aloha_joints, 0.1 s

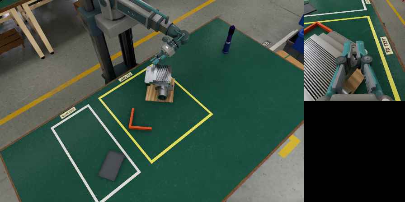R joints -18 77 35 35 -66 -107 -69, 524 -50 176, -8 -94 -32, -100 9 -1, 7. Torso joints 635. Base. Camera 1282 -608 1185, -45 31 -84, 62 78 -5
[-0.320, 1.353, 0.035, 0.035, -1.144, -1.872, -1.207, 0.07, 0.635, 0.000, 0.000, 0.000]

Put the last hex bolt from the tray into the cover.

[-0.322, 1.346, 0.036, 0.036, -1.153, -1.875, -1.204, 0.00, 0.635, 0.000, 0.000, 0.000]
